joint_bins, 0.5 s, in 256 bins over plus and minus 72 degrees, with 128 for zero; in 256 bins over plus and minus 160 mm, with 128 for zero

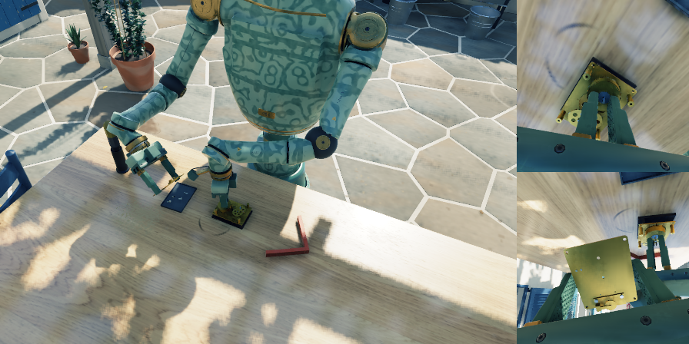R joints 20 22 -7 90 100 -96 -53, 487 -174 157, 23 76 -61, -97 11 -23, 73. L joints 48 0 -75 73 75 -111 34, 401 -28 56, 3 7 -100, -94 -34 -5, 14. Torso joints 399. Base. Camera 1054 351 983, -64 -26 -72, -41 91 3

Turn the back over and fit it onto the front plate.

128 128 128 128 128 128 128 145 130 133 130 138 135 119 134 55 128 128 128 128
